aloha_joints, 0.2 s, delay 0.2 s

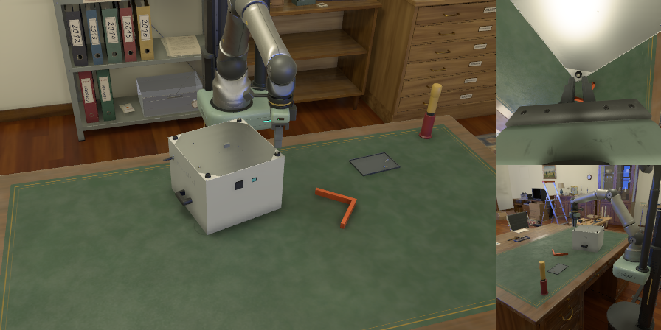R joints 8 31 8 76 -4 74 -74, 623 -24 239, 0 0 -100, -96 27 0, 13. Torso joints 430. Base. Camera 1849 -495 1065, -78 25 -57, 29 96 2
[0.133, 0.541, 0.142, 1.318, -0.076, 1.288, -1.284, 0.12, 0.430, 0.000, 0.000, 0.000]

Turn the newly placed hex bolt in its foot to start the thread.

[0.039, 0.538, -0.005, 1.327, 0.004, 1.275, -0.599, 0.12, 0.430, 0.000, 0.000, 0.000]
